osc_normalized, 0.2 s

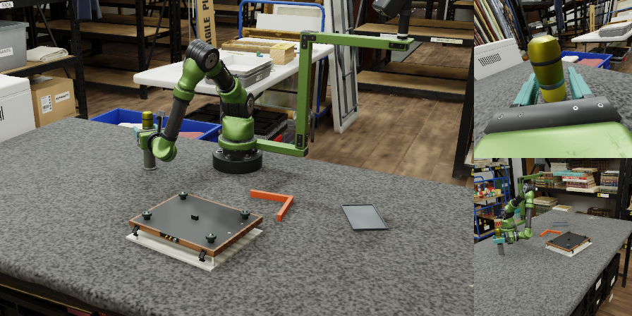R 143 -271 127, -64 -76 -1, -76 64 -1, 58. Camera 1615 794 731, -84 -41 -36, -44 90 1

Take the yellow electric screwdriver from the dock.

[-0.002, -0.001, 0.000, 0.000, 0.000, 0.000, 0.62]
